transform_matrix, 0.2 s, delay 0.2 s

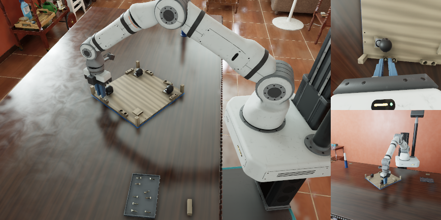R 676 -267 47, 0 0 -100, -80 60 0, 13. Base. Camera 486 645 776, -7 -73 -68, -99 10 0
matrix: -0.605 -0.796 0.001 0.676 -0.796 0.605 -0.004 -0.267 0.002 -0.003 -1.000 0.047; gripper: 0.013
base: 0.000 0.000 0.000

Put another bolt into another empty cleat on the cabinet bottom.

matrix: -0.557 -0.830 0.016 0.673 -0.830 0.557 0.027 -0.252 -0.031 0.002 -1.000 0.053
